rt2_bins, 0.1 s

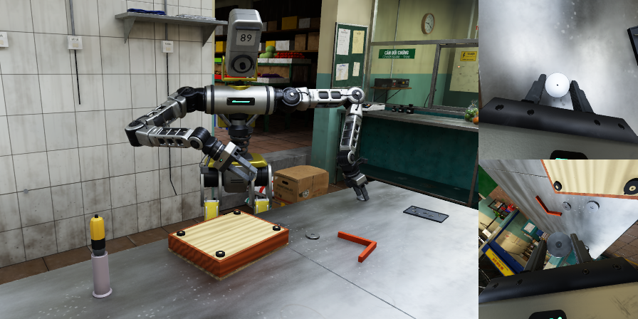R 482 -9 221, 18 81 -56, -68 -31 -67, 47. L 167 553 19, -10 49 -86, 98 19 0, 47. Base. Camera 1701 -193 587, -96 12 -25, 11 99 2

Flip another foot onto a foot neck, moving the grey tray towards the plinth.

0 130 123 134 125 124 130 169 132 124 138 128 128 126 169 128 128 128
